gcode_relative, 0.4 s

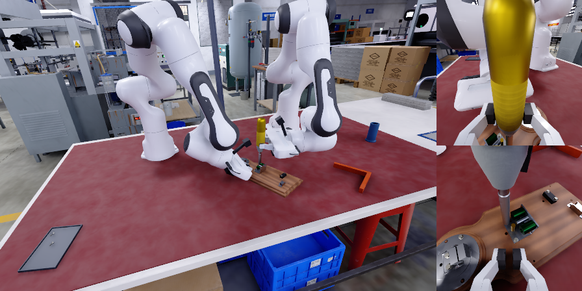R 385 -19 35, 0 83 -56, 100 0 0, 9. L 381 42 131, -26 -97 1, -97 26 0, 33. Camera 1099 -320 519, -87 22 -44, 28 96 -6

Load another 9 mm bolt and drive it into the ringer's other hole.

T1 G91 G1 X0.7 Y0.4 Z-2.0 A-0.8 B-0.1 C0.1 S9.3
T2 G91 G1 X0.0 Y0.0 Z0.0 A0.0 B0.0 C0.0 S0.0
